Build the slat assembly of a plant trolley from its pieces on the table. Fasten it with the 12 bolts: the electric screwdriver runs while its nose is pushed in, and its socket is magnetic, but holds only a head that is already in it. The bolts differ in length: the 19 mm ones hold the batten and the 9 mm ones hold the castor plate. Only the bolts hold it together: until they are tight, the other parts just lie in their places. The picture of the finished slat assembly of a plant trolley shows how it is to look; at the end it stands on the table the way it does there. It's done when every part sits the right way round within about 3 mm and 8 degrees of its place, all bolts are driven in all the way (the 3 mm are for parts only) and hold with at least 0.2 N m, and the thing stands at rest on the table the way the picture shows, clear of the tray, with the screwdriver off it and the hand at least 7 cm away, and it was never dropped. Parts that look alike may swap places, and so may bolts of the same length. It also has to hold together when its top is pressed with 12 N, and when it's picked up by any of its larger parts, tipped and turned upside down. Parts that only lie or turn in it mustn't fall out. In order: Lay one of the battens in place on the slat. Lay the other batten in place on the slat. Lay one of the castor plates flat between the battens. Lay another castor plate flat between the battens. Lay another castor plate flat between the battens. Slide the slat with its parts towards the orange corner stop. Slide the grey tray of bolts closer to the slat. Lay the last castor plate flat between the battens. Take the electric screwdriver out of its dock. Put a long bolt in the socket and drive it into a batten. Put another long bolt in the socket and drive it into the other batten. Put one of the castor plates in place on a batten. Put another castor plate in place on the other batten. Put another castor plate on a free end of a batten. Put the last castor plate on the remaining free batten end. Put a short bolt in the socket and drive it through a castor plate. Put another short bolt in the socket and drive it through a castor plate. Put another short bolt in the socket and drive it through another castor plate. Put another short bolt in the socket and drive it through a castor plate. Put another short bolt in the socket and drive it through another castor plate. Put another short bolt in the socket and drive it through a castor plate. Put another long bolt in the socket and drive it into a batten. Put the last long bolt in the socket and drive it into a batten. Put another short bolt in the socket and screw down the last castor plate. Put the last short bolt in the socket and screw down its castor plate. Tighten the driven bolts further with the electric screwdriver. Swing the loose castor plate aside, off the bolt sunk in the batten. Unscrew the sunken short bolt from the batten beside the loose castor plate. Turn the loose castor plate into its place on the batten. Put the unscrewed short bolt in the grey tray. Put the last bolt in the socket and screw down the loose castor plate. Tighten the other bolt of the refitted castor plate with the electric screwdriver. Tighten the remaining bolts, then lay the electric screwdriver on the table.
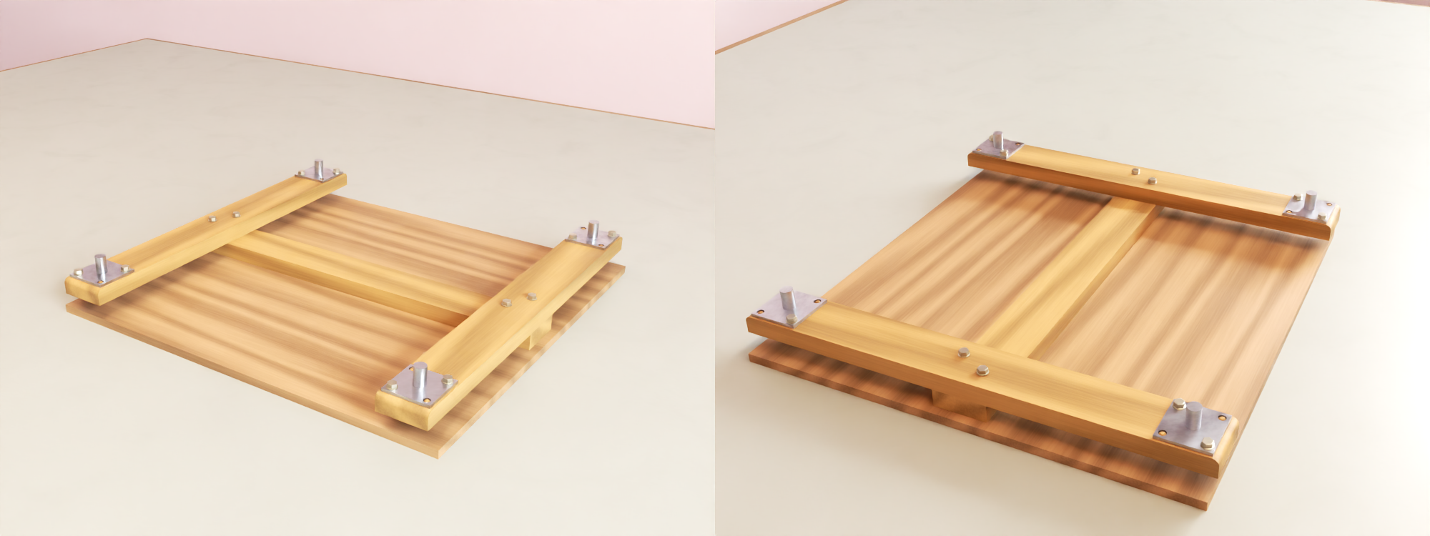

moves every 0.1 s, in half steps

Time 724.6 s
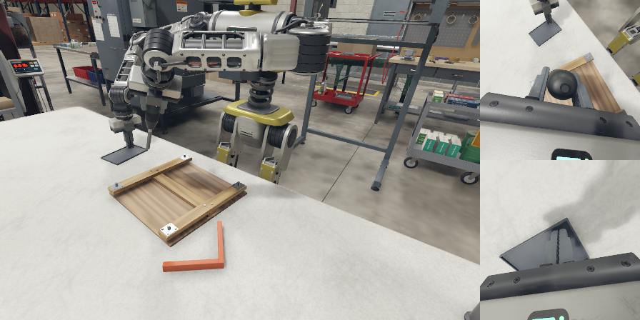C530 R392622486500600500573500568002e399528546 L445556414468574560595525520035e535514385

L515486507493520503500
L510490506496514502500
L506494501
hold
hold
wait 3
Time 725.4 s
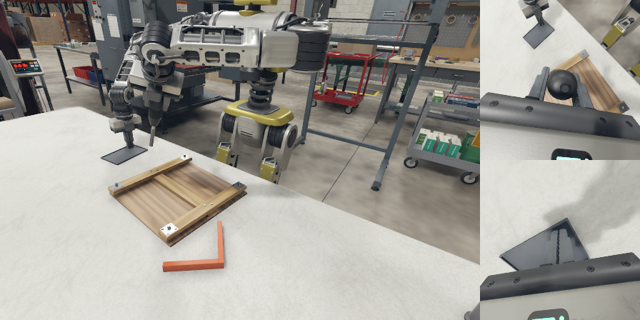C530 R392622486500600500573500568002e399528546 L447554415472575560596526512035e534513385

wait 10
R500500500
R500494500
R501484498
R504470493498500499500
R511460486496498495500
R521456470491496488500
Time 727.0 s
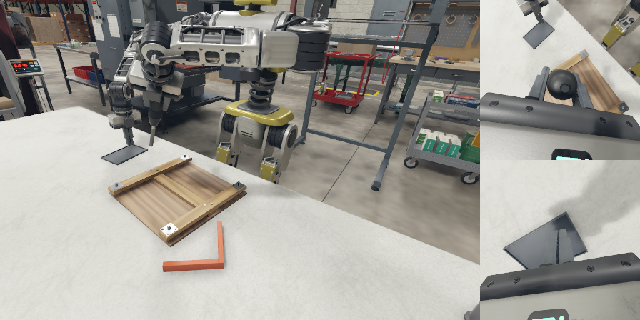C530 R393618485501600499573500568002e399526547 L447554415472575560596526512035e534513385

R532460452487496483500
R543466437483496478500
R551470426479494473500
R554470420477492472500
R553470418476492471500
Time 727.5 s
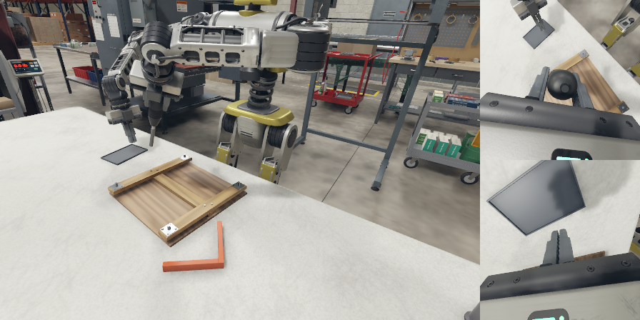C530 R404607468523596484569496573002e398527543 L447554415472575560596526512035e534513385

R553472418476494471500
R555476419476494471500
R553482418475494473500e499526460
R552486419475494473500
R551488421475496473500
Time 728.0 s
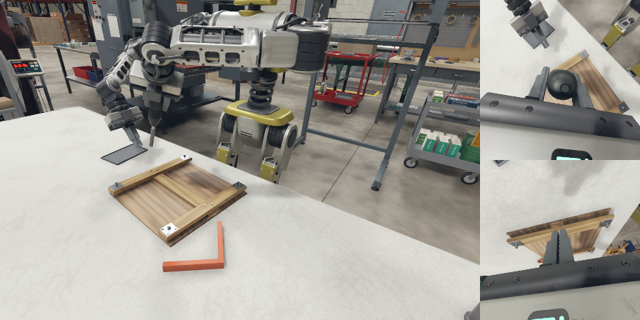C530 R418601446547581466563496578002e398534533 L447554415472575560596526512035e534513385

R553490422475496473500
R553488422476496474500
R551486426475496475500
R543482437479496480500
R534478453483498485500
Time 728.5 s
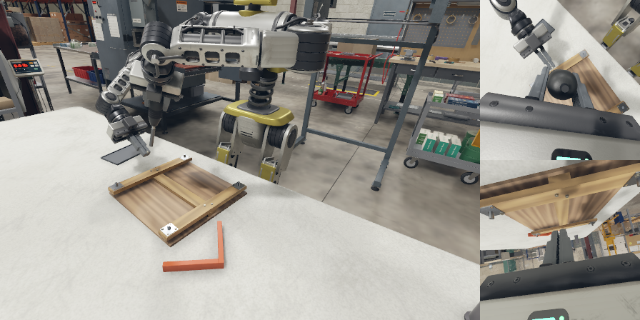C530 R431598426565559453559499581002e402546521 L447554415472575560596526512035e534513385

R525476471490500489500
R518476483494500494500
R510480492
R505488496
R500496500
